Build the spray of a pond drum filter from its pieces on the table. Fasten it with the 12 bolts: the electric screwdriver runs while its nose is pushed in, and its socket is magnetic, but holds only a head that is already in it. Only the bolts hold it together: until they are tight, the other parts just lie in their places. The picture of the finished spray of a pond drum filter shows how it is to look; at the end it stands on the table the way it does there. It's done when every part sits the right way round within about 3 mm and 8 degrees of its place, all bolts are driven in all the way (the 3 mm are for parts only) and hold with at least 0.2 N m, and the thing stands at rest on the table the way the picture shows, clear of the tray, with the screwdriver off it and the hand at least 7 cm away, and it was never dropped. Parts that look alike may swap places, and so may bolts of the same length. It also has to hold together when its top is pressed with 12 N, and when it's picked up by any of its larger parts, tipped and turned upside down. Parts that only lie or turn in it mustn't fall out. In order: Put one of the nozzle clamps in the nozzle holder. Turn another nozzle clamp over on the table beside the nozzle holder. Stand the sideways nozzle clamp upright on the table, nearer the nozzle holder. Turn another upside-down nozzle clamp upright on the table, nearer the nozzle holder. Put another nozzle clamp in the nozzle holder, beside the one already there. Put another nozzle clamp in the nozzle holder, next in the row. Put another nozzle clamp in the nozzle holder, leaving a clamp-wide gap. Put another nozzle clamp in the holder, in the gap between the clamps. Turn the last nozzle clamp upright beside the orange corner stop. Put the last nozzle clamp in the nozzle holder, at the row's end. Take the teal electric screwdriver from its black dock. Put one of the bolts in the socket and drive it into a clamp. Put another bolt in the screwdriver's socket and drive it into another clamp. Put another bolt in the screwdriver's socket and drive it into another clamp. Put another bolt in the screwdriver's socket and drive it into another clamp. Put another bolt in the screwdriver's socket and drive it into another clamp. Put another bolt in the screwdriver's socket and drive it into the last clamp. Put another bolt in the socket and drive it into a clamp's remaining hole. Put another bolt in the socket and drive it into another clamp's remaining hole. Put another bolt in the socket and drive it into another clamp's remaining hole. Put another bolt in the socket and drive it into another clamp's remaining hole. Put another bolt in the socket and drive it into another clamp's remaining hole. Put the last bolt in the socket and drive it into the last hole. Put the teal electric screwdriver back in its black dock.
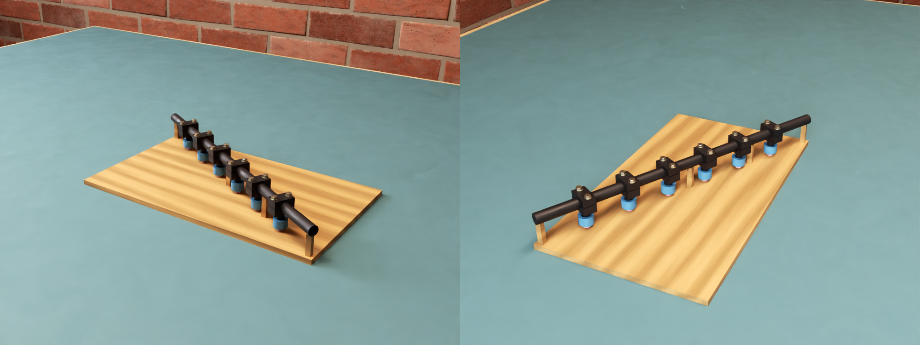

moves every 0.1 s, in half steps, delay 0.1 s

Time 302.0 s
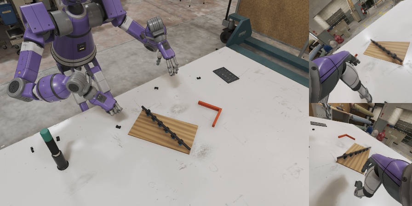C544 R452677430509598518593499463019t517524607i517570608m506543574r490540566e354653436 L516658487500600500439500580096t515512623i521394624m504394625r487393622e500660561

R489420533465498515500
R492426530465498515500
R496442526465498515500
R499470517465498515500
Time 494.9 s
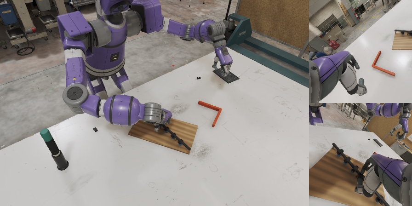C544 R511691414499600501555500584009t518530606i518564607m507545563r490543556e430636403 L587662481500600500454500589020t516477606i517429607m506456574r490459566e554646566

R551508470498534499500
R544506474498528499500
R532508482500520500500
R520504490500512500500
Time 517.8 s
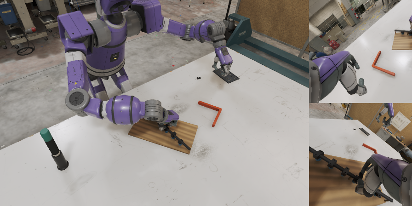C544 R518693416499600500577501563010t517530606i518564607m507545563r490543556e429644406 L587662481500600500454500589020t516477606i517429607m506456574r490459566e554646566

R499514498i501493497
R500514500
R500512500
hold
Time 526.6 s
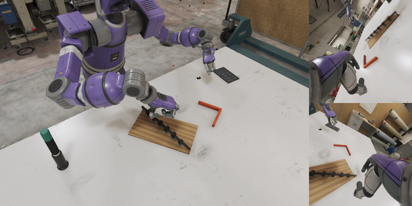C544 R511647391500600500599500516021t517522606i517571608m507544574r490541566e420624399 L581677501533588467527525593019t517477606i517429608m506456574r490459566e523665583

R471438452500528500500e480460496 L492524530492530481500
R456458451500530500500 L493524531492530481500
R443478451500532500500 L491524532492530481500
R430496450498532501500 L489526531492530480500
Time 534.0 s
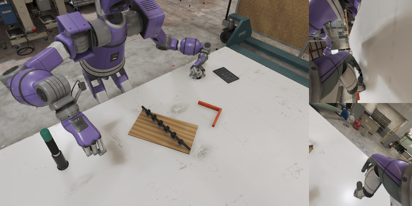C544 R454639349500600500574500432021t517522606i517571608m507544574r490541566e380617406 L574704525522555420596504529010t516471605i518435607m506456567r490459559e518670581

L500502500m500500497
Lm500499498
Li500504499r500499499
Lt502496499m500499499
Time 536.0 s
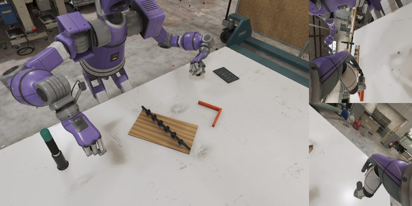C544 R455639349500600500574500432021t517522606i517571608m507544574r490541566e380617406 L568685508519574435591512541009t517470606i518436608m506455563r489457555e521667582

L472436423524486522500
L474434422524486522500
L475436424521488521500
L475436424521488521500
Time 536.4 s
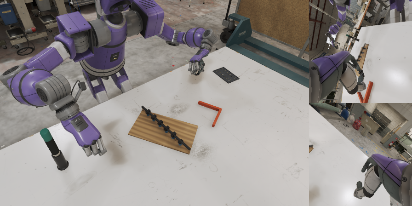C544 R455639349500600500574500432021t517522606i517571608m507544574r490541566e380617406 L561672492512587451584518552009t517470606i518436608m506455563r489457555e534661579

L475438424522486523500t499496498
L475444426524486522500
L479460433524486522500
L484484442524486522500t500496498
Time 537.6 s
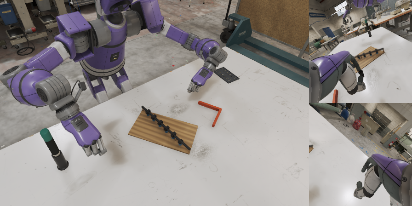C544 R455639349500600500574500432021t517522606i517571608m507544574r490541566e380617406 L550679463473596502554514583009t516470606i518436608m506455563r489457555e557652549

L494566473523486520500
L494568473525486520500
L494564475523488520500
L495560476520490519500
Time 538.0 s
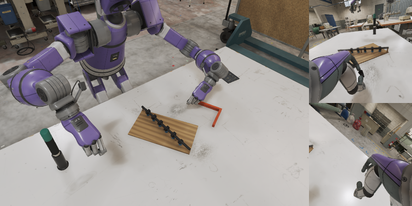C544 R455639349500600500574500432021t517522606i517571608m507544574r490541566e380617406 L548693458457589516544506589009t516470606i518436608m506455563r489457555e554658539

L497552482514492512500
L499542490511494507500
L501530496
L499522498
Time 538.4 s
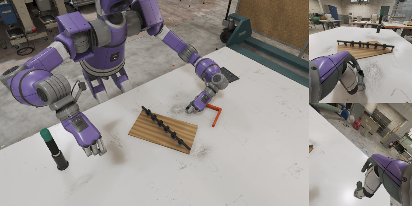C544 R455639349500600500574500432021t517522606i517571608m507544574r490541566e380617406 L547703455448583522539500592009t516470606i518436608m506455563r489457555e552661531

L499514498
hold
L498508501
L498508501
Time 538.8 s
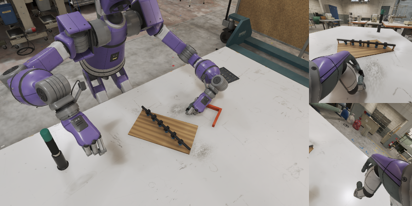C544 R454639349500600500574500432021t517522606i517571608m507544574r490541566e380617406 L547704454448583522539500592009t517470606i519436607m506455563r489457555e551662530

hold
hold
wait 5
L498510501
hold
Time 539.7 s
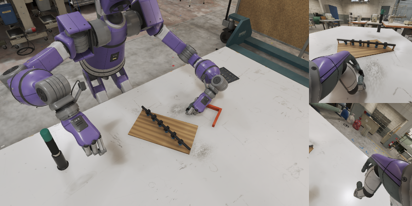C544 R454639349500600500574500432021t517522606i517571608m507544574r490541566e380617406 L547704454449583522539500592009t517470606i519436607m506455563r489457555e551662530

hold
L496506501
hold
hold
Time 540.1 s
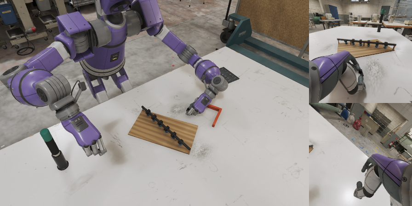C544 R455639349500600500574500432021t517522606i517571608m507544574r490541566e380617406 L548705454449583522539500592009t517470606i518436607m506455563r489457555e551662530

hold
Li500504499
Lt500498499i500502499
Lt500501500i501500500
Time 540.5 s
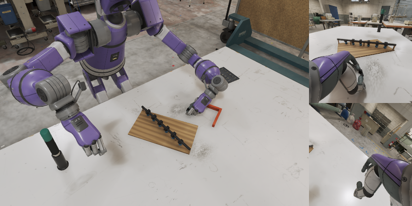C544 R455639349500600500574500432021t517522606i517571608m507544574r490541566e380617406 L548705454449583522539500592009t516470606i518436607m506455563r489457555e551662530

Li500499500
Lt500502500i500498501
Lt500503500i499497501m500500501r500500501
Lt500506502i499495501m500501505r500502505
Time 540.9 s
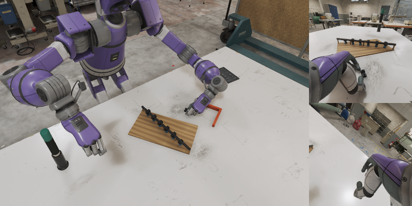C544 R455639349500600500574500432021t517522606i517571608m507544574r490541566e380617406 L547705454449583522539500592011t516471606i518435607m506455563r489457555e551662530

Lt500505500m500501506r501501505
Lt500503500i499497500m500500506r501501505
Lm500500506r500501505
Lm500501505r500501505
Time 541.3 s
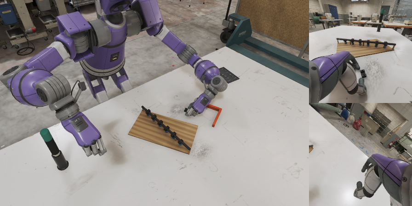C544 R455639349500600500574500432021t517522606i517571608m507544574r490541566e380617406 L547705454449583522539500592018t517477606i517430608m506456569r490459561e551662530

hold
Lm500500502r500500502
hold
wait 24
L500494500
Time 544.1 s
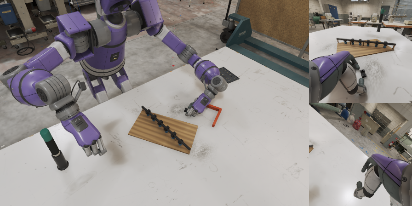C544 R455639349500600500574500432021t517522606i517571608m507544574r490541566e380617406 L547705454449583522539500592018t517477606i517430607m506456574r490460566e551662530

L500488500500498500500
L503480497501494496500
L505476496502490493500
L509474495501484489500
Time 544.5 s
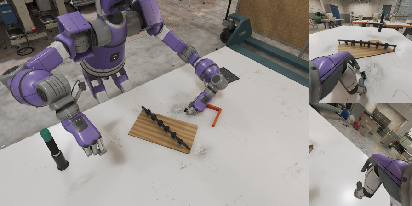C544 R455639349500600500574500432021t517522606i517571608m507544574r490541566e380617406 L547702454450584521537499593018t517477606i517430607m506456574r490460566e551662531

L513476494499478484500
L515480493500472481500
L516482491500470479500
L516484491502470479500
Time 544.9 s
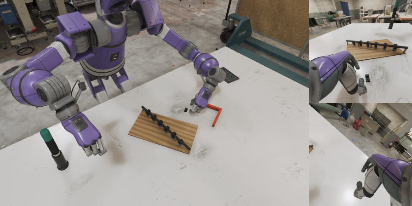C544 R455639349500600500574500432021t517522606i517571608m507544574r490541566e380617406 L551698452457589513520495598018t517477606i517430607m506456574r490460566e553660537

L516484491502470479500
L515484489500470479500
L516484491500470479500
L516484491502470479500
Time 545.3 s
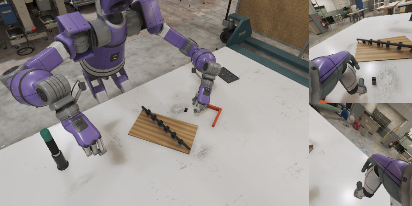C544 R455639349500600500574500432021t517522606i517571608m507544574r490541566e380617406 L554695450470595505497493600018t517477606i517430607m506456574r490460566e554658542

L515484489502470479500
L514484490499470477500
L514484490499470477500
L514486490502472479500
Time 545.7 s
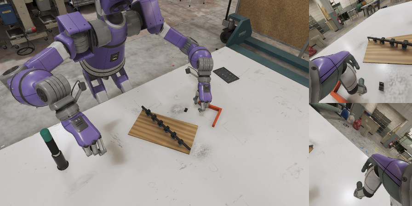C544 R455639349500600500574500432021t517522606i517571608m507544574r490541566e380617406 L558691448485599501474495596018t516477606i517430607m506456574r490460566e554657544

L512486490502476479500
L506490494499484475500
L499494498499494475500
L490502503500506473500
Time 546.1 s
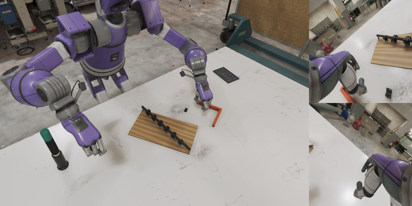C544 R455639349500600500574500432021t517522606i517571608m507544574r490541566e380617406 L561689446502600499459502591018t516477606i517430607m506456574r490460566e554658542

L485506507500516473500
L481508508499522471500
L484508509499522471500
L482510510499522471500
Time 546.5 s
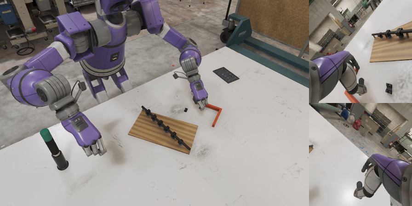C544 R455639349500600500574500432021t517522606i517571608m507544574r490541566e380617406 L559689447522598497471509595018t516477606i517430607m506456574r490460566e553659544

L482508510500522473500
L480508510500524473500
L483510512499524471500
L483510512499522471500
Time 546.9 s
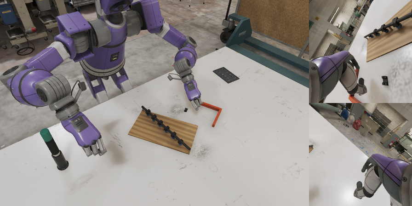C544 R455639349500600500574500432021t517522606i517571608m507544574r490541566e380617406 L556691449541591491490514599018t516477606i517430607m506456574r490460566e552659549

L483510512502522472500
L482512510502524472500
L482510510499524471500
L483512512499524471500
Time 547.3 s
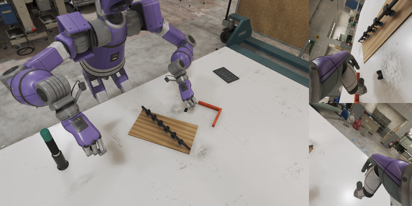C544 R455639349500600500574500432021t517522606i517571608m507544574r490541566e380617406 L552693451557580483510513599018t516477606i517430607m506456574r490460566e551658553

L483510512500522473500
L485510511500522473500
L483512512499522471500
L485510511500520473500
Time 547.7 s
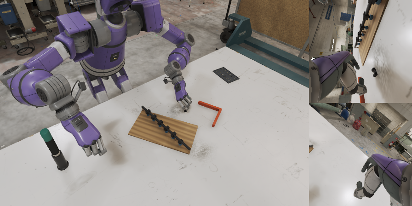C544 R455639349500600500574500432021t517522606i517571608m507544574r490541566e380617406 L549694453569567472529510595018t516477606i517430607m506456574r490460566e550658558

L486510510499518477500
L492506507499514484500
L495506506501510489500
hold
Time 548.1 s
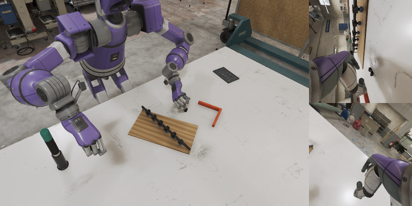C544 R455639349500600500574500432021t517522606i517571608m507544574r490541566e380617406 L547696454574556464541505591018t516477606i517430607m506456574r490460566e549657562

hold
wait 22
L500502500
L500510500
L498518501
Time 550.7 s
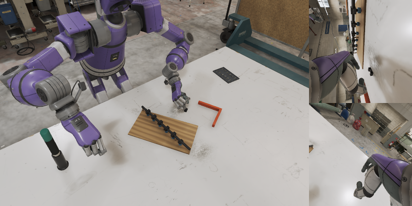C544 R455639349500600500574500432021t517522606i517571608m507544574r490541566e380617406 L547696455575555463542504591018t516477606i517430607m506456574r490460566e549657562

L498528501
L500532500500498500500
L502526499
L502518499
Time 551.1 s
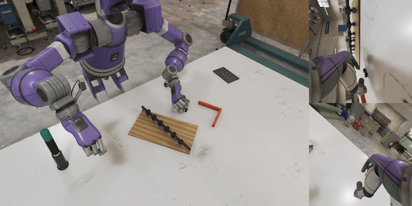C544 R455639349500600500574500432021t517522606i517571608m507544574r490541566e380617406 L547701455575555463542504591018t516477606i517430607m506456574r490460566e547659562

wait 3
L500500500
hold
hold
L500502500
L500504500
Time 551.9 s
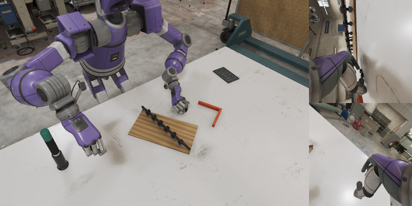C544 R455639349500600500574500432021t517522606i517571608m507544574r490541566e380617406 L547703455575555464541504591018t516477606i517430607m506456574r490460566e546660562

L500504500
L500504500
L500504500
Lt501500500
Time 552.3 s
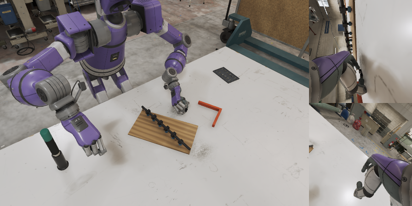C544 R455639349500600500574500432021t517522606i517571608m507544574r490541566e380617406 L547704455575555464541504591018t516477606i517430607m506456574r490460566e546661562

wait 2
Lt502500501
hold
Lt503500501e481516508
Lt502497500i500501500
L500504500i500502499m500500499r500500499
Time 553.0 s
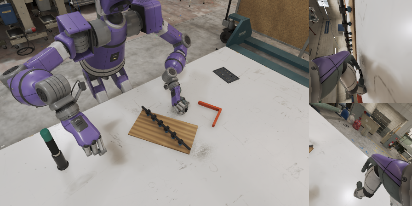C544 R454639349500600500574500432021t517522606i517571608m507544574r490541566e380617406 L547704454575555464541504591018t516477606i517430607m506456574r490460566e545662563

Lt501495499i500505499m500500497r500500497
hold
Lt502496499i501503499m500500497r500500497
Lt502496499i501502499m500500497r500500497
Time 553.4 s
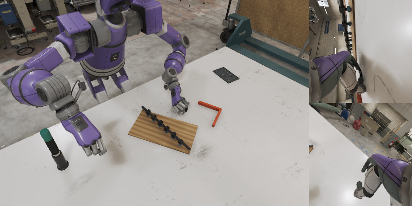C544 R455639349500600500574500432021t517522606i517571608m507544574r490541566e380617406 L547704455575555464541504591013t516473606i517434607m506456572r490460563e544663563

Li500502500m500500497
Li500502500m500500497r500500497
Lt502497500i500503500m500500497
Lt502496500m500500497r500499497
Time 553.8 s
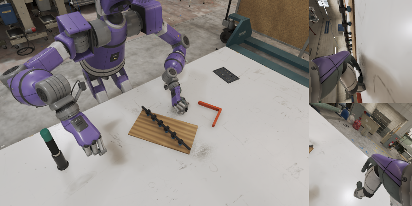C544 R455639349500600500574500432021t517522606i517571608m507544574r490541566e380617406 L547704455575555464541504591010t516471605i518435606m506456568r490460560e544663563

Li501504499m500500497
Lm500500497r500499498
Lm500499498r500499498
Lt501496499i500505498r500499499
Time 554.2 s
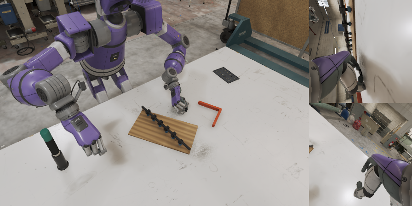C544 R454639349500600500574500432021t517522606i517571608m507544574r490541566e380617406 L547704455575555464541504591009t516470605i518436607m506456564r490458557e544663563

Lm500499499r500499499
hold
hold
Li501505498
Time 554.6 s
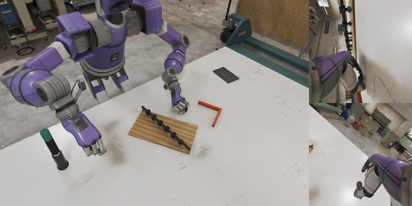C544 R454639349500600500574500432021t517522606i517571608m507544574r490541566e380617406 L547704455575555464541504591009t516470606i518436607m506455563r490457556e544663563

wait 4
L500500500
L500494500
L503486497501500502500
L505476496502500506500
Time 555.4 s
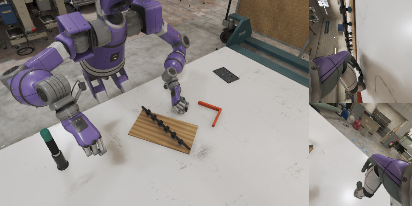C544 R455639349500600500574500432021t517522606i517571608m507544574r490541566e380617406 L547704455575556464541504591009t517470606i518436607m506455563r490457556e544662563

L511476495505500511500
L516480491508500519500
L521488487512500526500
L524494484514500531500
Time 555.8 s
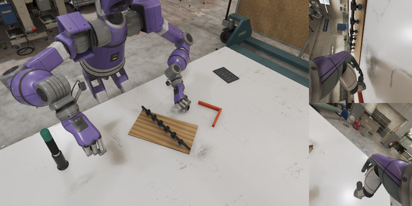C544 R455639349500600500574500432021t517522606i517571608m507544574r490541566e380617406 L549700453569565466541504591009t517470606i518436607m506455563r490457556e548658562

L526496484515502535500
L530496482515502535500
L528498483517500535500
L528498483517500535500i501505498
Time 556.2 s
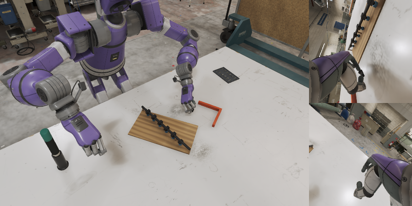C544 R455639349500600500574500432021t517522606i517571608m507544574r490541566e380617406 L554700450551582474541504591009t517470606i518437607m506455563r490457556e556651556

L528498483515500535500
L528496483515500535500t500495498
L523498487515500535500
L515498489515500535500
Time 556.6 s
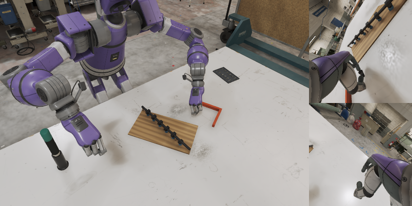C544 R455639349500600500574500432021t517522606i517571608m507544574r490541566e380617406 L560699447529595485540503592009t517470606i518437607m506455563r490457556e560646549

L505500496514500533500
L494500502514500533500
L486500509515500535500
L483500512515500535500
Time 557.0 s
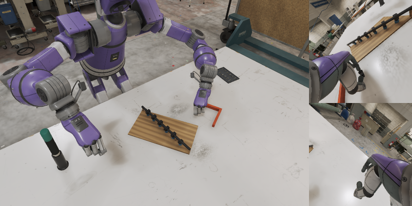C544 R455639349500600500574500432021t517522606i517571608m507544574r490541566e380617406 L559700447505600495539502592009t517470606i518437607m506455563r490457556e562645543

L481500512517500535500
L481502512516500533500
L481502512514500533500e499502482
L481502514514500533500
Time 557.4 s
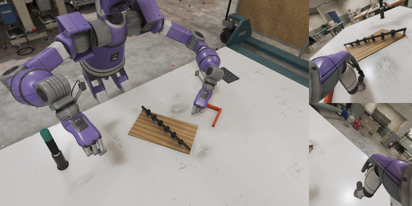C544 R455639349500600500574500432021t517522606i517571608m507544574r490541566e380617406 L554700450480598507539501592009t517470606i518437607m506455563r490457556e561646540

L481502512516500533500
L479504513516500533500t499496498
L482506510513500529500
L486512509511500524500
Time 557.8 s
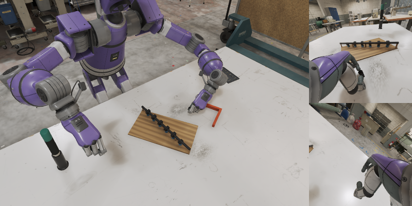C544 R455640349500600500574500432021t517522606i517571608m507544574r490541566e380616406 L549700453457589517539500592009t517470606i518437607m506455563r490457556e560648536

L492516507507500515500
L495518504504500507500t500496498
L498516501
L500512500
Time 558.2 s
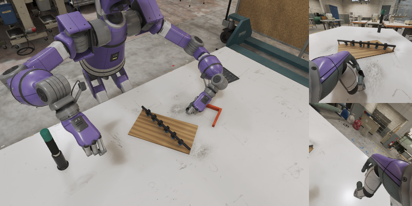C544 R455639349500600500574500432021t517522606i517571608m507544574r490541566e380616406 L547703454449583522539500592009t516470607i518437607m506455563r490457556e559650533

L500506500500500500500
hold
hold
hold
